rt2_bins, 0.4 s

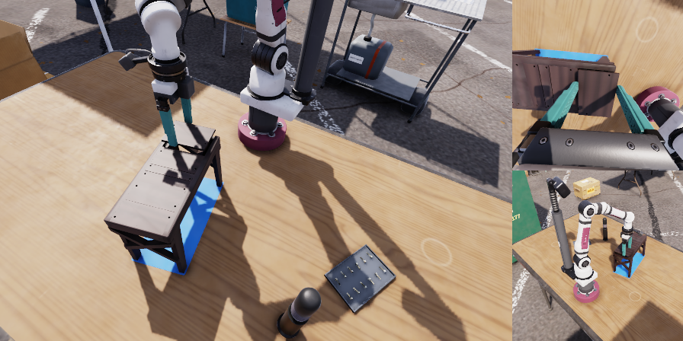R 311 -66 213, 1 0 -100, -96 -26 -1, 73. Camera 645 293 619, -59 -28 -76, -49 87 7

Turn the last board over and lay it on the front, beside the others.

0 129 128 122 121 125 128 43
